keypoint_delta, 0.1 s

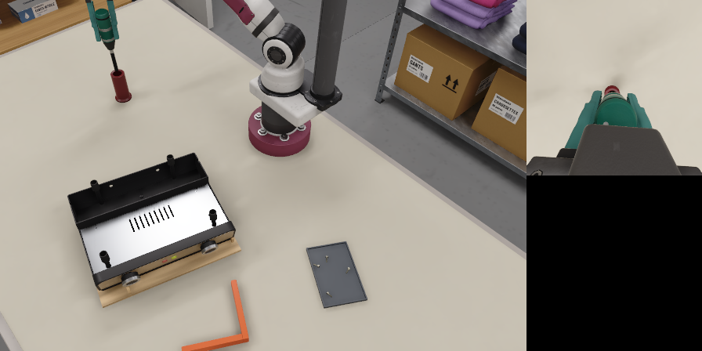R -400 753 1122, 7 94 -32, -98 0 -20, 34. Camera 970, 1 76 65, 100 -1 0

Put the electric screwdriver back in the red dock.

R499526500466500493534500507
